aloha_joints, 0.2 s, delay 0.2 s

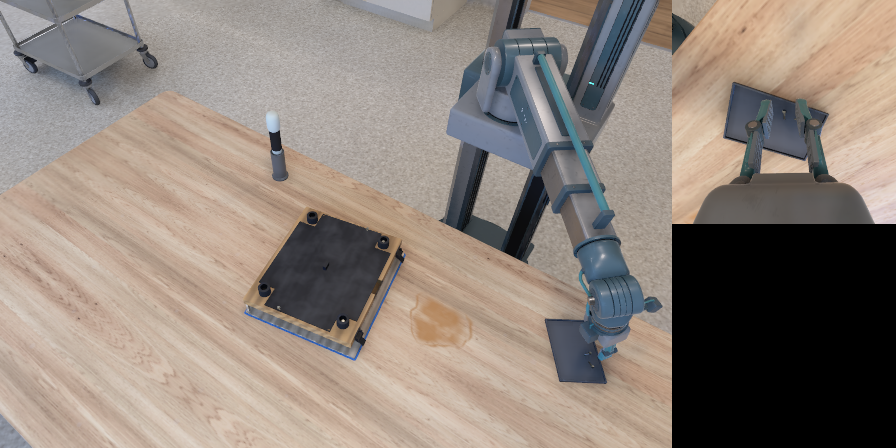R joints -39 83 85 86 15 -87 74, 485 433 38, -22 16 -96, 58 81 0, 30. Torso joints 605. Base. Camera 1216 299 1032, -52 -40 -76, -59 80 -2
[-0.686, 1.447, 0.085, 0.086, 0.266, -1.517, 1.287, 0.31, 0.605, 0.000, 0.000, 0.000]

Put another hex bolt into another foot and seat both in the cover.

[-0.678, 1.442, 0.085, 0.086, 0.291, -1.516, 1.309, 0.31, 0.605, 0.000, 0.000, 0.000]
